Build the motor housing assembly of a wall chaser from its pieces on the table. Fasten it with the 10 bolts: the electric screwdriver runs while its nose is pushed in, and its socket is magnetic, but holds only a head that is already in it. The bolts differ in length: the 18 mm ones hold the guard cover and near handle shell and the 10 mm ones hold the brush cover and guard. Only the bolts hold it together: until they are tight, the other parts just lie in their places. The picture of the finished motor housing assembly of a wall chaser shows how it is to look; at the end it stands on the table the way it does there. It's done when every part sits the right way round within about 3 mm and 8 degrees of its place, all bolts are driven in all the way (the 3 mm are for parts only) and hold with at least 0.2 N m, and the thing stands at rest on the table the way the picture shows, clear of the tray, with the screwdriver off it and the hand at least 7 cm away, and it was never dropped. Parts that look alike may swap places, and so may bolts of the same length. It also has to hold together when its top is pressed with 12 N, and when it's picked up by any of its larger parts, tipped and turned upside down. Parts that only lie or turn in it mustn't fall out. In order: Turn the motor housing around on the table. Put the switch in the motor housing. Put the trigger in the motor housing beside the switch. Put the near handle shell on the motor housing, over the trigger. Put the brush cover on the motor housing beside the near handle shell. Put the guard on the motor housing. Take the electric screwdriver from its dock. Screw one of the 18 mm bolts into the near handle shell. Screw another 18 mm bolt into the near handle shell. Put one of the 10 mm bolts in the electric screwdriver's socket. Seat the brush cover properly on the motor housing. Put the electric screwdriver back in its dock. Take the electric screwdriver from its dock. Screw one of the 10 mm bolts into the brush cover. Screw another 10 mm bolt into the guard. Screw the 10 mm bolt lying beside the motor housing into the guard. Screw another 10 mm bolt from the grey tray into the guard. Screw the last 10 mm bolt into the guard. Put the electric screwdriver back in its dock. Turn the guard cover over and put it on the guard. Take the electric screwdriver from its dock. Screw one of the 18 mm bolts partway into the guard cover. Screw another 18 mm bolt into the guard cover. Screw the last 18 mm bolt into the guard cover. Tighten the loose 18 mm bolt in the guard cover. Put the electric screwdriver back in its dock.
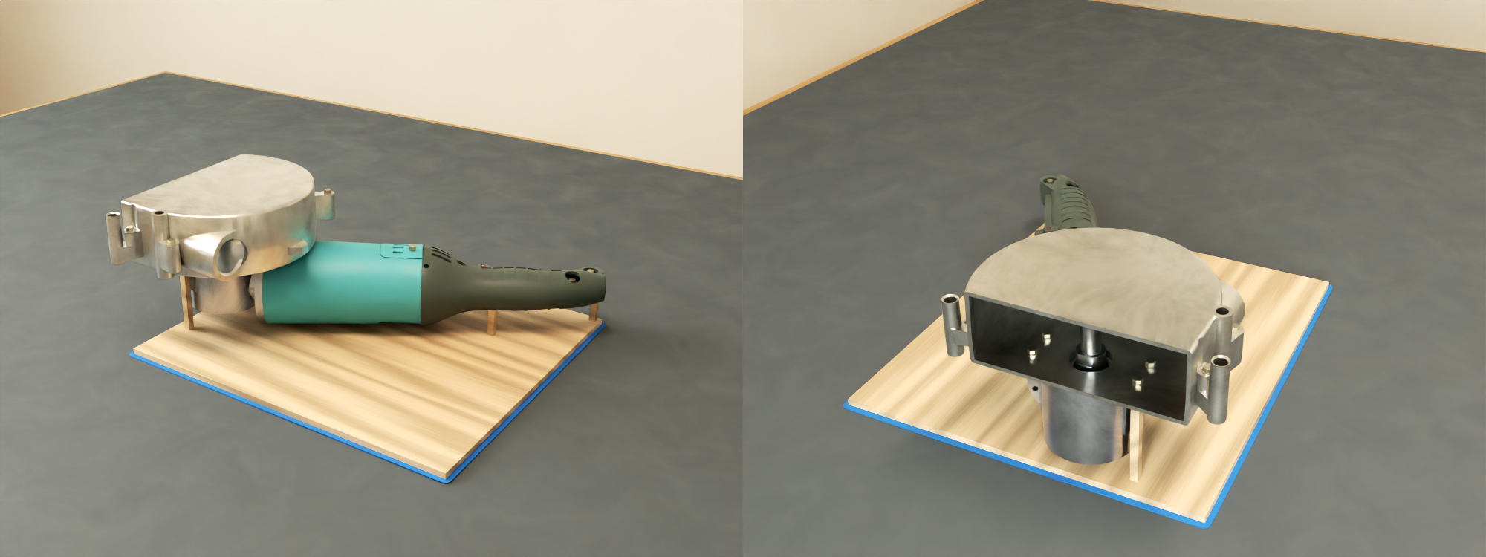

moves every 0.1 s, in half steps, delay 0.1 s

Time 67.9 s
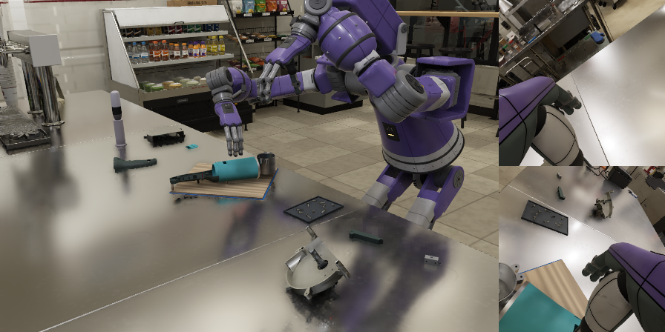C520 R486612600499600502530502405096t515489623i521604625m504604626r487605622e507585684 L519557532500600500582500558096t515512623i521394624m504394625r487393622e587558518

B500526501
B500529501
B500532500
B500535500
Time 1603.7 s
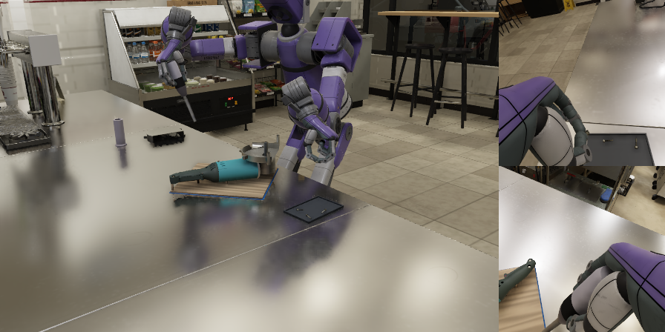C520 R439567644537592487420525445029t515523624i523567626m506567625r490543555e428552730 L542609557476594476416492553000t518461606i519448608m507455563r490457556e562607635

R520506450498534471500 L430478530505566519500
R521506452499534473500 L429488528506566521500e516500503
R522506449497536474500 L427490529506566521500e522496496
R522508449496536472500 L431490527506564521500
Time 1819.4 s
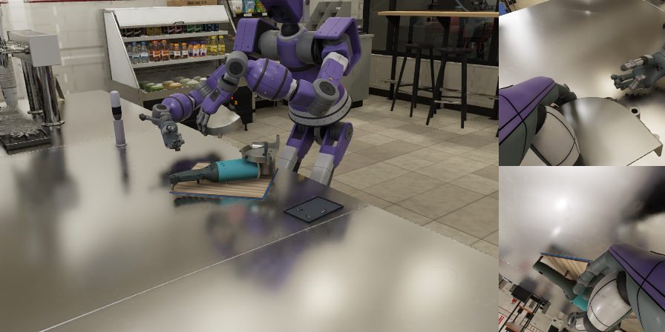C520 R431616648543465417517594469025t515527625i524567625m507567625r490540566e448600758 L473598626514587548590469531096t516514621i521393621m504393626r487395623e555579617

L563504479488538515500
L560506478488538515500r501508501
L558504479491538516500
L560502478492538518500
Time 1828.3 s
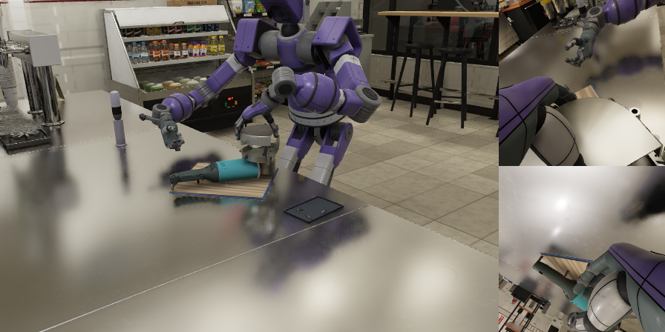C520 R431616648543465417517594469025t515527625i524567625m507567625r490540566e448601758 L505607615508597525595500469096t516514621i522392621m504393626r487395623e588584616

L503510501502500499500
L503508501
L500508500
L499508498
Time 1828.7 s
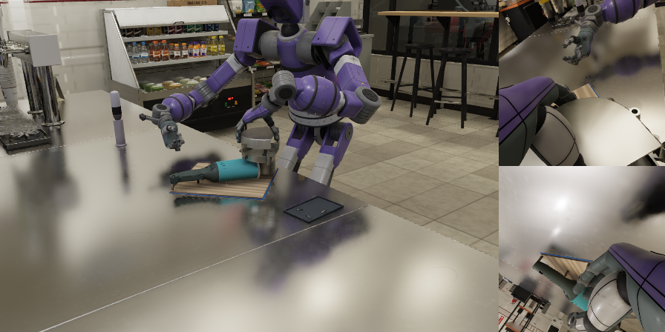C520 R431616648543465417517594469025t515527625i524567625m507567625r490540566e448601759 L505609615509596526595500469096t516514621i522392621m504393626r487395623e589585616

L502510499
L502510499
L500510500
L500510500
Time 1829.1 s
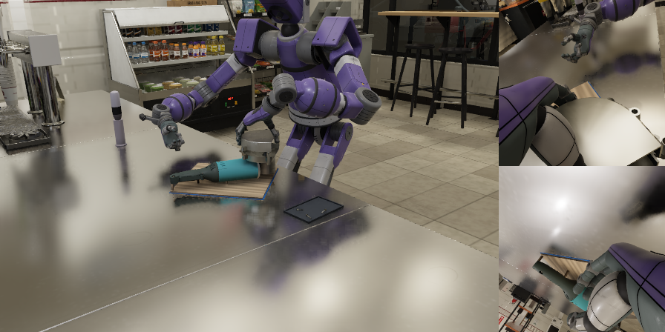C520 R431616648543465417517594469025t515527625i524567625m507567625r490540566e448601759 L505612615509596526595500469096t516514621i522392621m504393626r487395623e589586617

L501510502
L503508501
L503508501
L503506501
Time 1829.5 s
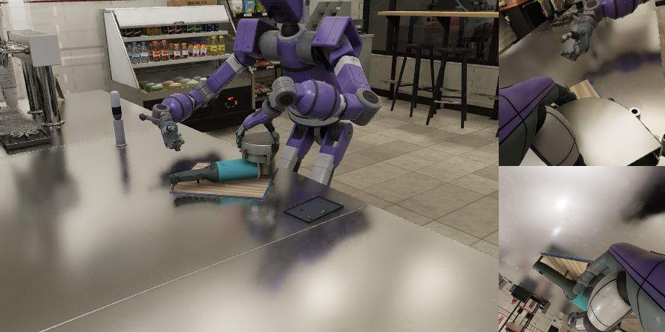C520 R431616648543465417517594469025t515527625i524567625m507567625r490540566e448601759 L506614615509596526595500469096t516514621i522392621m504393626r487395623e590587618

L500504500
L500502500
hold
hold
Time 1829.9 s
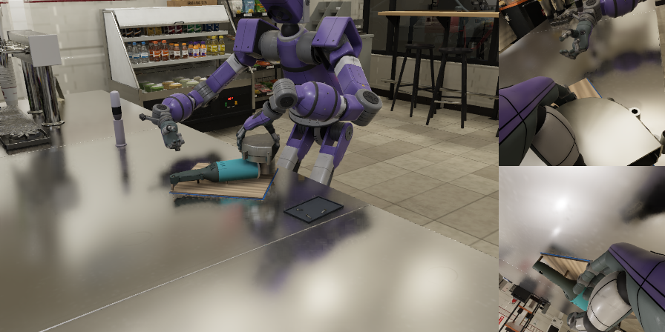C520 R431616648543465417517594469025t515527625i524567625m507567625r490540566e448601759 L506615616509596526595500469096t516514621i522392621m504393626r487395623e590588618

hold
hold
hold
Li499502500
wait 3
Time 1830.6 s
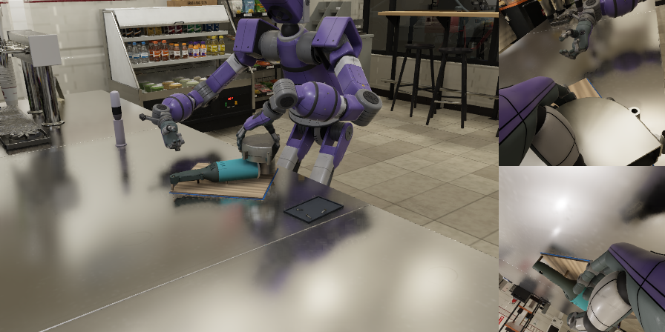C520 R431616648543465417517594469025t515527625i524567625m507567625r490540566e448601758 L506615616509596526595500469096t516514621i521392621m504393626r487395623e590588618

hold
Li500502501
hold
hold
hold
hold
Lt496489502
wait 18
L500500500
L500500500499500498500
L500502500
hold
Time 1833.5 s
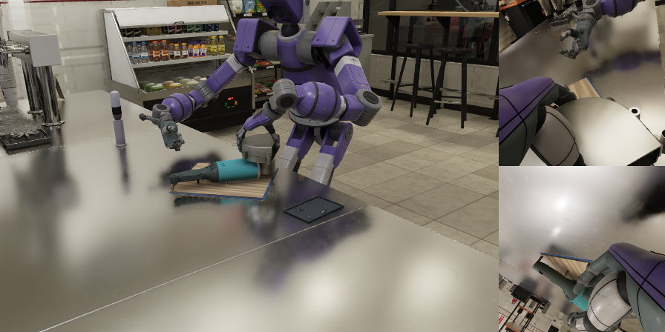C520 R431616648543465417517594469025t515527625i524567625m507567625r490540566e448601758 L506615616509596525595499469096t516514621i521392621m504393626r487395623e590588618

hold
L500502500
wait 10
Li500502501
hold
hold
hold
hold
hold
hold
hold
hold
hold
Li500502500
hold
hold
hold
hold
hold
hold
hold
Lt497489502
hold
hold
hold
hold
hold
Lt497490503m501518502r500506501
Lt497496501i500501500m500507501r500503501
Lt500499500i500499500m500499500r500499500
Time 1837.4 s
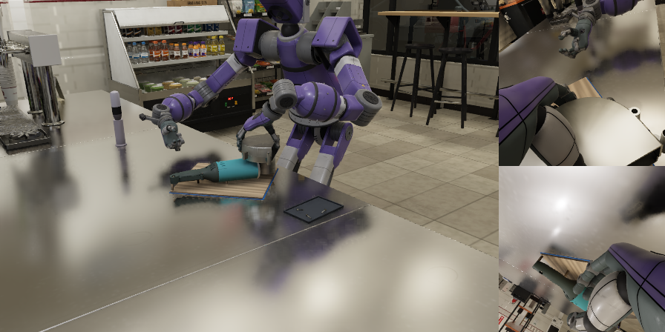C520 R431616648543465417517594469025t515527625i524567625m507567625r490540566e448601759 L506616615509596525595499469096t516515621i522392620m504393626r487395623e590588618

Lt500500499i500498499m500499499r500499499
Lt501504498i500496497m500495497r500495497
Lt500505498i500495497m500495497r500495497
Lt500506498i500492496m500491495r500491495
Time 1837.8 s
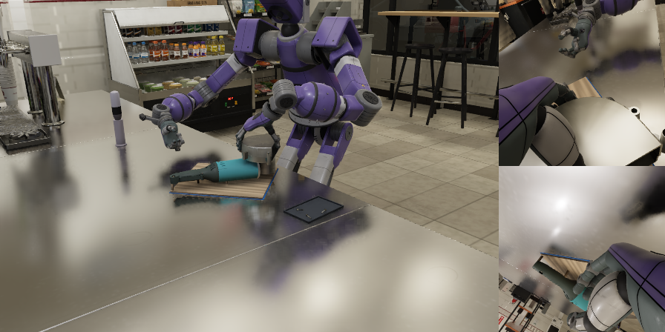C520 R431616648543465417517594469025t515527625i524567625m507567625r490540566e448601759 L506616616509596525595499469096t515517619i522388618m504389623r487391620e590588618

Lt499509496i500488494m500488492r500487492
Lt501508496r500489493
Lt499506496i499496497
Li499500500r500498498
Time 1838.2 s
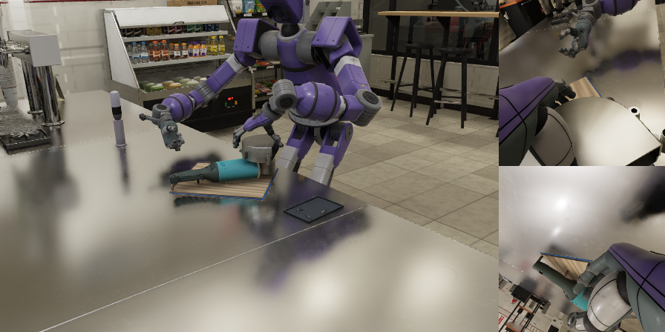C520 R431616648543465417517594469025t515527625i524567625m507567625r490540566e448601759 L506616616510596525595499469096t516526615i522377612m504378616r487378613e590588618

Lt500502498i500502501
hold
Li500501501
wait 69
R500492500t500495500i500504500m500504501 L499496498
R504472499t500490500i500510500m500510501 L499488498
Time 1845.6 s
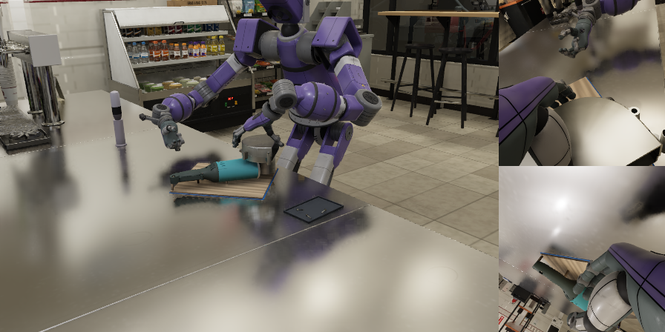C520 R431616648543465417517594469025t515527625i524567625m507567625r490540566e448600759 L506616615509596525595499469096t514528614i521379614m504377615r487377612e590588618

R504448499t500485500i500515500m500515500 L500480500
R505424502t500483500i500517500m500517500 L499474503
R503406503t500487500i500513500m500513500 L498466501
R500398500 L500458500498498501500
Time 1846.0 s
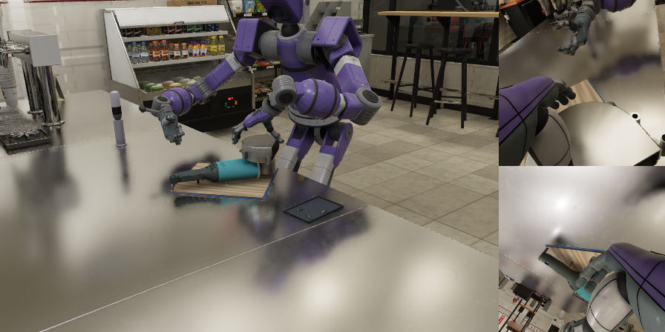C520 R432606648542465417517594469055t515512625i524582625m507582625r490540566e445597761 L506612615509596525595499469096t514528614i521379614m504377615r487377612e589586617

R490396502503498503500 L504452494497492499500
R475398513510496511500 L508452486496484499500
R462418529520494520500 L511458483494478500500
R446440550532492529500 L514466480493472498500
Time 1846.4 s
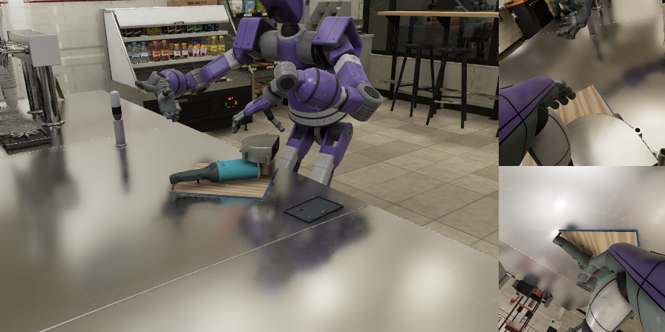C520 R430584649545470416514595473070t515505625i524589625m507589626r490540566e438586763 L506602614508597524597498475096t514528614i521379614m504377615r487377612e590583615

R436462564541490536500 L513472478493470498500
R429478569544488539500 L513474478492470501500
R427486567545488541500 L516476479491470499500
R430492564545488541500 L514478480493472498500
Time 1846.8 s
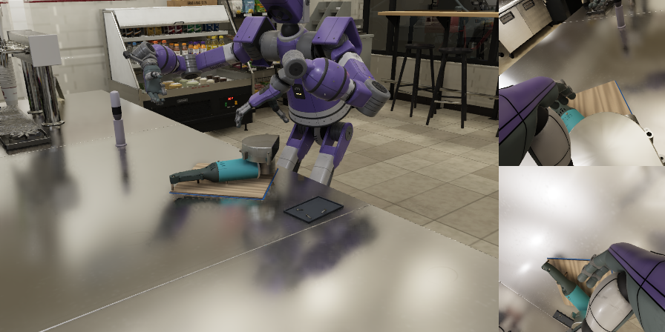C520 R416575662554507416489599501070t515505625i524589625m507589626r490540566e432570763 L509595609504598519600497497096t514528614i521379614m504377615r487377612e596579614

R430494564545488541500 L511476479493472498500
R429494562545488541500 L513476478491470499500
R431494562545488541500 L513476478491470499500
R433494561545488541500 L511478479492472501500
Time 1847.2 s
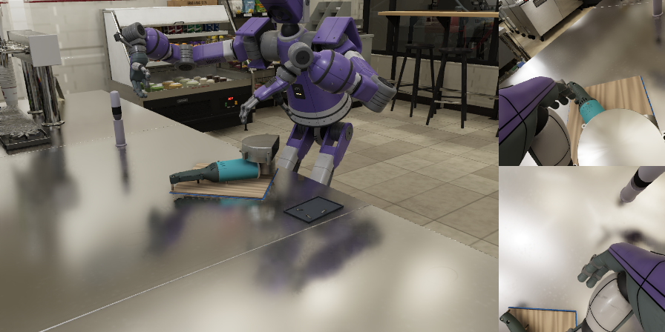C520 R400575677552549430459586530070t515505625i524589625m507589626r490540566e428560758 L512590605501599514598496520096t514528614i521379614m504377615r487377612e600575614

R432496563547488540500e494454489 L511476479492470501500
R435500560545488541500 L510478481493470498500
R432500563546488543500 L513478483493472498500e505480496
R433500561545488541500 L512478481493472498500
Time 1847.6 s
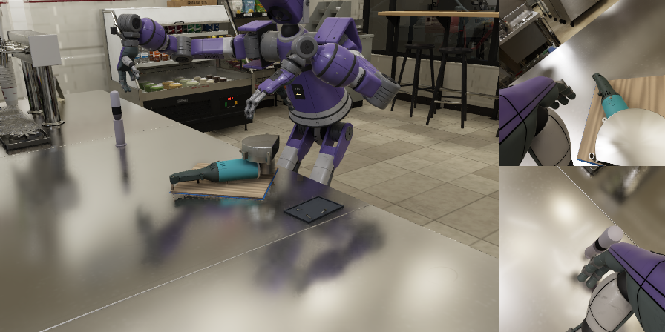C520 R383575694533585459431551551070t515505625i524589625m507589626r490540566e427551755 L515585599499600508590497544096t514528614i521379614m504377615r487377612e602572613

R434500563547488540500 L510478481493474498500
R435500560545488541500 L510480486493478498500
R442504551540488539500 L511482490493480498500
R461518533529492526500 L507488491496484499500
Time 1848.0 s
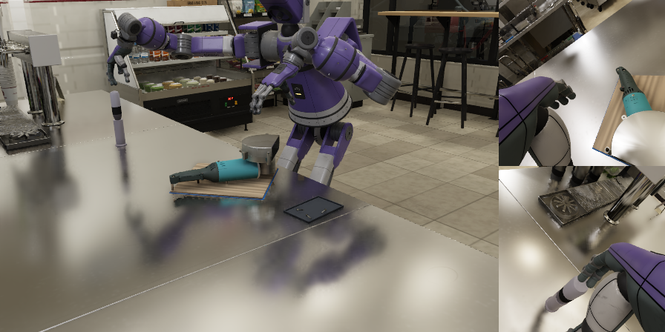C520 R368575708507599491417511555070t515505625i524589625m507589626r490540566e427549757 L517580595499600502580499560096t514528614i521379614m504377615r487377612e602569613

R477524519518494515500 L504492492497490499500
R489514506
hold
hold
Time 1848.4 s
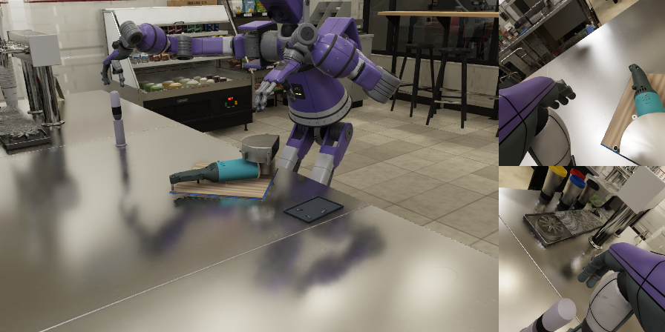C520 R363578713498600503415497553070t515505625i524589625m507589626r490540566e428551758 L518579594500600501576500565096t514528614i521379614m504377615r487377612e602568612

hold
hold
R500502500
hold
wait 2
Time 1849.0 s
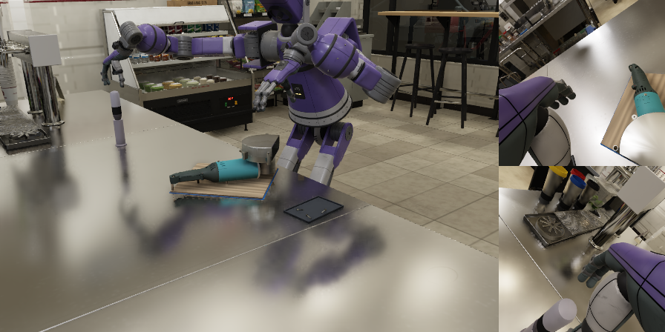C520 R363578713498600502415497553070t515505625i524589625m507589626r490540566e428551758 L518579594500600501576499565096t514528614i521379614m504377615r487377612e602569612

R500502500
R501510502
R502516506
R501512504
hold
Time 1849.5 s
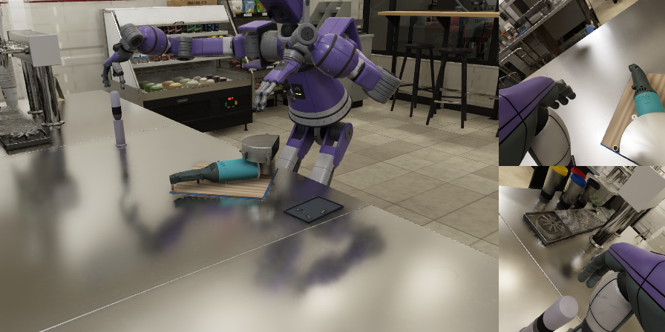C520 R363581713498600503415497553070t515505625i524589625m507589626r490540566e428552759 L518579594500600501576499565096t514528614i521379614m504377615r487377612e602569612

R500500500
hold
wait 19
R500504500
R500520500e501500504
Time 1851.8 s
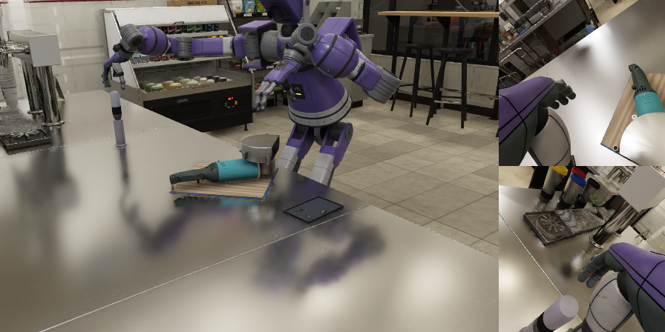C520 R363581713498600502415497553070t515505625i524589625m507589626r490540566e428552759 L518579594500600501576499565096t514528614i521379614m504377615r487377612e602569612

R497538499
R496554499
R496568501500502500500
R494568502
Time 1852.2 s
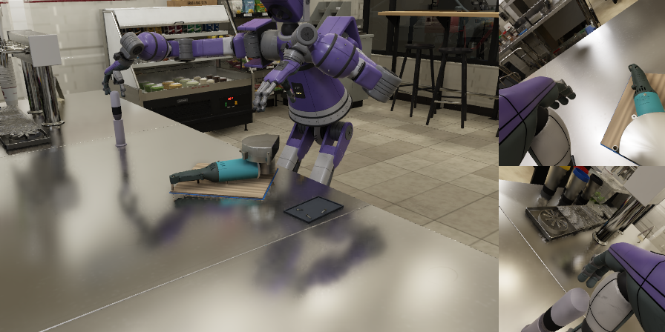C520 R362592713498600503415497553070t515505625i524589625m507589626r490540566e428555760 L518579594500600501576499565096t514528614i521379614m504377615r487377612e602568613

R494560502498500501500
R498548501
R498534501
R500518500
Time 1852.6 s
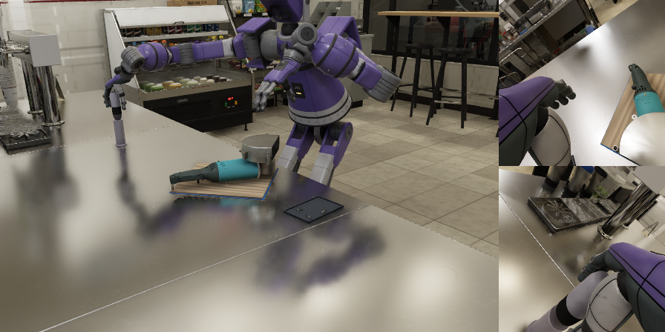C520 R362602713498600502415497553070t515505625i524589625m507589626r490540566e429558761 L518579594500600501576499565096t514528614i521379614m504377615r487377612e602568613

R500506500
hold
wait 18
R499502498
R499504496
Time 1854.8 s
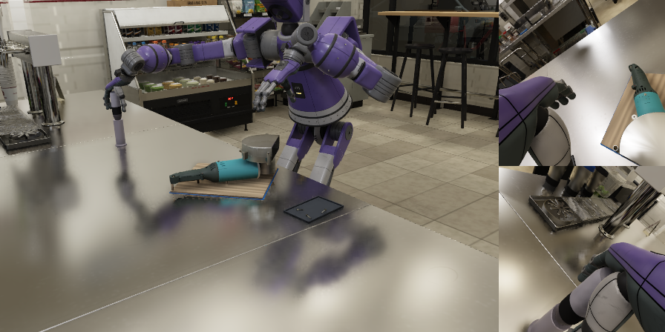C520 R361604713498600502415497553070t515505625i524589625m507589626r490540566e429558760 L518579594500600501576499565096t514528614i521379614m504377615r487377612e602568613

R499506496
R500506500
R503508501
R501508502
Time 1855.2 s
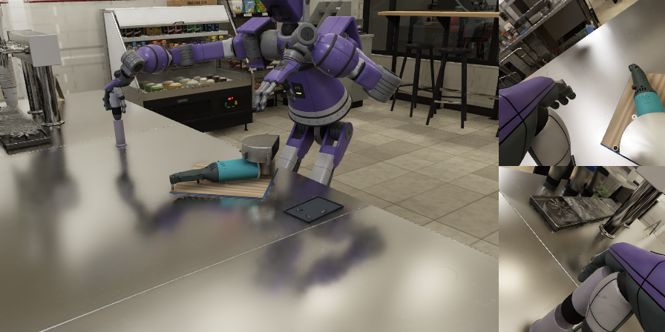C520 R361605713498600502415497553070t515505625i524589625m507589626r490540566e429559760 L518579594500600501576499565096t514528614i521379614m504377615r487377612e602568613

R500508500
hold
R500500500
hold
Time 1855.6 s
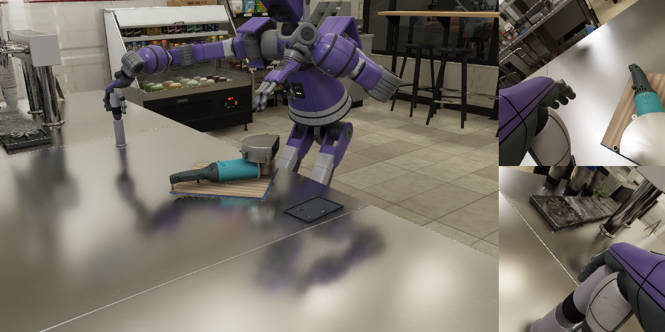C520 R361605713497600502415497553070t515505625i524589625m507589626r490540566e429559760 L518579594500600501576500565096t514528614i521379614m504377615r487377612e602568613

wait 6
Rt500501500i500498500m500498500
Rt500503500i500495500m500495500
Rt500504500i500495500
Ri500495500m500495500
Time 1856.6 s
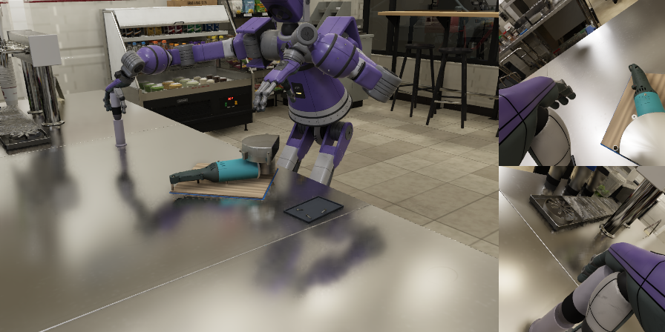C520 R361605713498600502415497553067t515506625i524587625m507587626r490540566e429559760 L518579594500600501576499565096t514528614i521379614m504377615r487377612e602568613

Rt500503500i500495500m500495500
Rt500503500i500495500m500495500
Rt500503500i500495500m500494500
Rt500504500i500495500m500494500
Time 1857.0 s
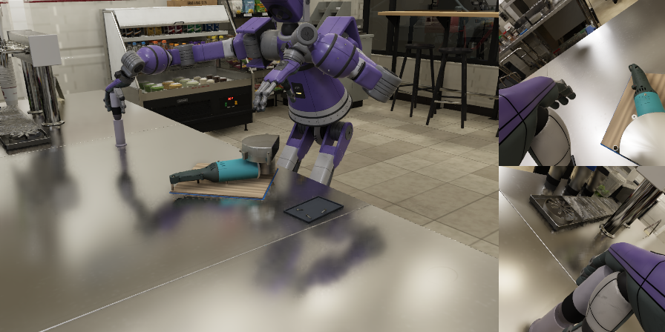C520 R361605713498600502415497553055t515510625i524580625m507580626r490540566e429559760 L518579594500600501576499565096t514528614i521379614m504377615r487377612e602568613

Rt500504500i500495500m500494500
Rt500504500i500495500m500494500
Rt500504500i500495500m500494500
Rt500505500i500495500m500494500
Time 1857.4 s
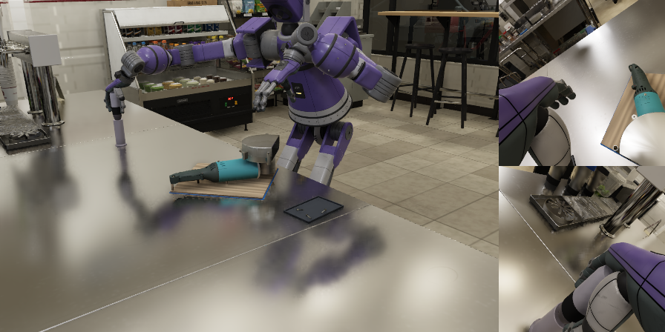C520 R361605713498600502415497553045t515514625i523574625m507573626r490540566e429559760 L518579594500600501576499565096t514528614i521379614m504377615r487377612e602568613

Rt500505500i500495500m500494500
Rt500505500i500495500m500499500
Rt500505500i500495500m500500499
Rt500502500i500500499
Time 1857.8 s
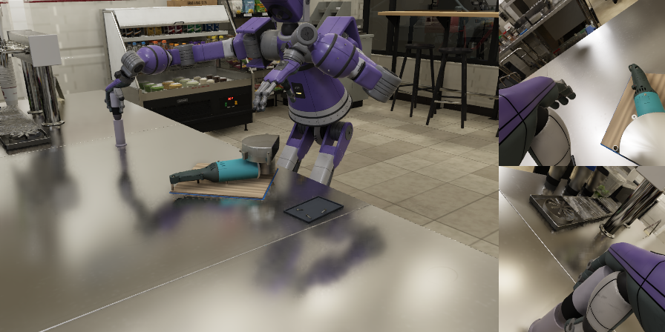C520 R361605713498600502415497553033t515520625i524568626m507569626r490540566e429559760 L518579594500600501576499565096t514528614i521379614m504377615r487377612e602568613

Rt501510498i499495499m499492498r500500499
Rt502521494i499489497m499487496r500500497
Rt503530490i498484495m499483494
Rr500500497
Rt502530491i498484496m500484494r500500497
